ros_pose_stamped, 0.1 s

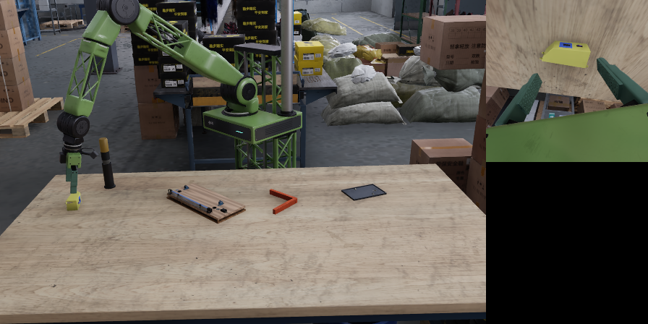R 893 -46 92, 16 -10 -98, 27 96 -5, 104. Base. Camera 1541 1710 845, -61 -70 -37, -74 67 -3
pose: {position: {x: 0.8931, y: -0.0457, z: 0.0918}, orientation: {x: 0.134, y: 0.987, z: -0.037, w: 0.086}}
gripper: {position: 0.1037}
base: {forward: 0.0000, left: 0.0000, turn_left: 0.000}

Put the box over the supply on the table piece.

pose: {position: {x: 0.8906, y: -0.0440, z: 0.0896}, orientation: {x: 0.164, y: 0.979, z: -0.048, w: 0.115}}
base: {forward: 0.0001, left: -0.0001, turn_left: 0.000}
